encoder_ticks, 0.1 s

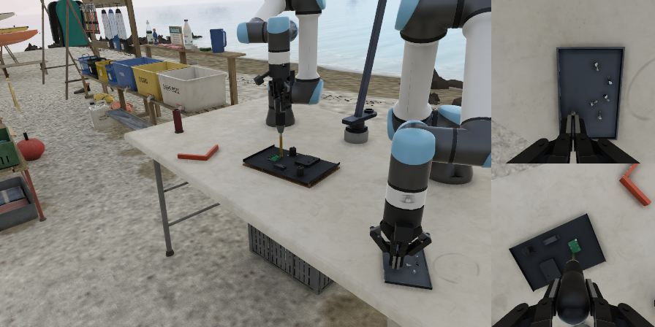R joints 32 0 107 107 90 47, 389 -59 233, 0 0 -100, -26 -97 0, 36. L joints -28 25 108 133 90 7, 622 571 40, 0 0 -100, -58 81 0, 2. Camera 1263 898 590, -54 -73 -41, -79 61 -6
2409,2043,3270,3260,3072,2580,36,1725,2333,3275,3558,3068,2128,2

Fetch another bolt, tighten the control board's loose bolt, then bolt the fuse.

2410,2042,3269,3260,3074,2581,21,1725,2320,3269,3538,3068,2128,0
